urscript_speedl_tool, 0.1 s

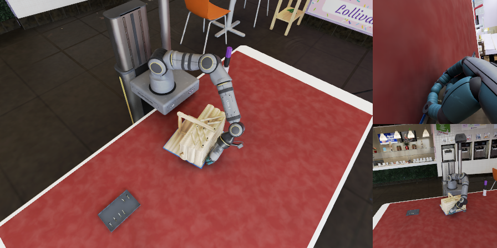R 120 947 521, -37 90 23, -51 0 -86, 0, tips 15 34 90, 16 45 91, 6 37 56. Base. Camera 946, 1 79 61, 100 -1 0

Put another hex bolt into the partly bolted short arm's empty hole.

speedl(in_tool([0.037, 0.002, -0.030, 0.00, 0.00, 0.00]), a=5)
rq_move(255)
set_thumb([0.000, 0.000, 0.000])
set_index([0.000, 0.000, 0.000])
set_middle([0.000, 0.000, 0.000])
set_base([0.000, 0.000, 0.00])
